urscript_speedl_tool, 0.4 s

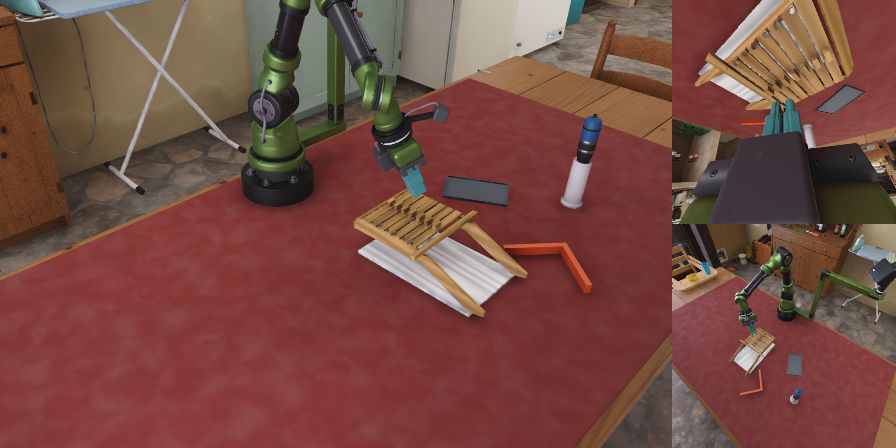R 154 603 971, 38 91 14, -33 -1 94, 6. Camera 771, 0 58 82, 100 -1 0

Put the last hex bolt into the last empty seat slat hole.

speedl(in_tool([0.198, 0.044, 0.003, -0.39, -0.54, -0.60]), a=5)
rq_move(255)
